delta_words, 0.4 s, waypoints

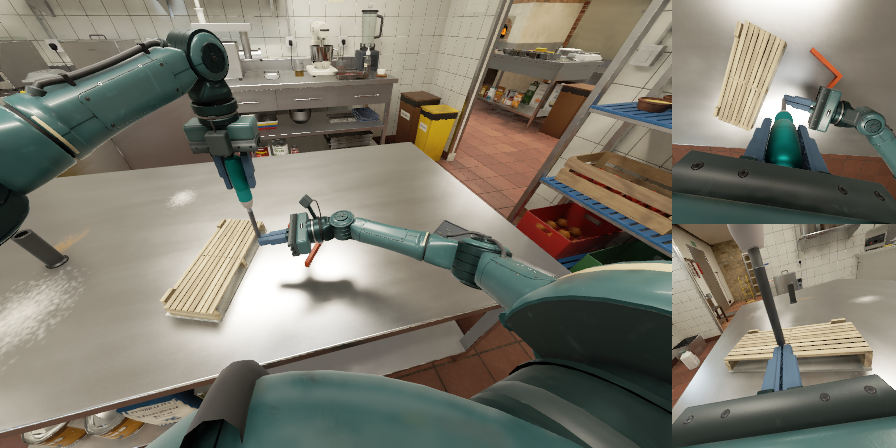R -186 418 403, -98 16 -9, -9 0 100, 1. L -197 245 402, 0 100 1, 100 0 9, 35. Base. Head -21 42. Camera 518, 0 67 74, 100 0 0

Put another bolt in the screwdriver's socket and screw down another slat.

R down 2 tipaway 0 close 1 L up 1 tipaway 0 close 35 B500500500
